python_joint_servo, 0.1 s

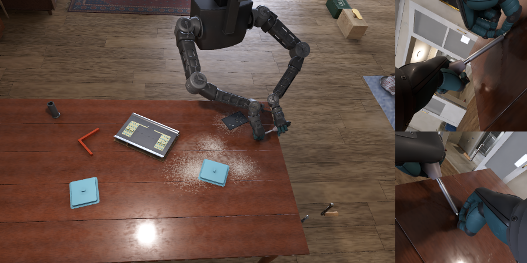R joints 66 12 -97 73 32 -60 78, 599 34 -4, 0 0 -100, 100 8 0, 0, tips 16 41 106, 20 50 107, 6 45 64, -10 43 56. L joints 62 41 -103 90 -29 -49 88, 648 184 22, 65 22 -73, -73 46 -51, 0, tips 36 -63 103, 20 -35 71, 6 -34 71, -9 -30 65. Torso joints 404. Base. Camera 1374 -792 1419, -53 28 -80, 37 92 8
right.servo_j([1.153, 0.202, -1.686, 1.282, 0.556, -1.040, 1.357])
right.gripper.move(0.000)
right.move_thumb(0.016, 0.041, 0.106)
right.move_index(0.020, 0.050, 0.107)
right.move_middle(0.006, 0.045, 0.064)
right.move_ring(-0.010, 0.043, 0.056)
left.servo_j([1.081, 0.722, -1.804, 1.574, -0.504, -0.859, 1.536])
left.gripper.move(0.000)
left.move_thumb(0.036, -0.063, 0.103)
left.move_index(0.020, -0.035, 0.071)
left.move_middle(0.006, -0.034, 0.071)
left.move_ring(-0.009, -0.030, 0.065)
torso.move(0.404)
base.move(0.000, 0.000, 0.000)

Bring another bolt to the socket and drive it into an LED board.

right.servo_j([1.152, 0.202, -1.687, 1.280, 0.556, -1.039, 1.357])
right.move_thumb(0.021, 0.060, 0.093)
right.move_index(0.024, 0.034, 0.094)
left.servo_j([1.080, 0.715, -1.805, 1.572, -0.499, -0.866, 1.525])
left.move_thumb(0.035, -0.064, 0.102)
left.move_index(0.021, -0.044, 0.057)
left.move_middle(0.005, -0.047, 0.059)
left.move_ring(-0.010, -0.043, 0.051)
